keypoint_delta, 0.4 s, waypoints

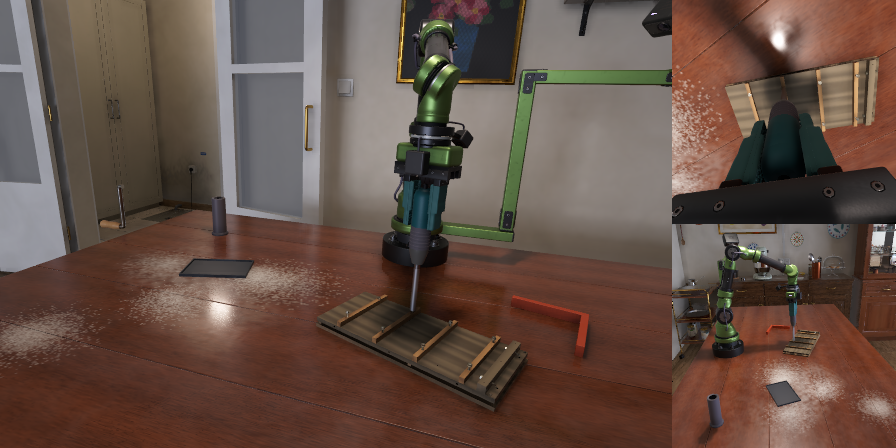R 148 175 654, -2 100 -1, 76 1 -65, 34. Camera 371, 1 27 96, 100 -3 0

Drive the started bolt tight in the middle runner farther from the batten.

R500505500508501494492501507
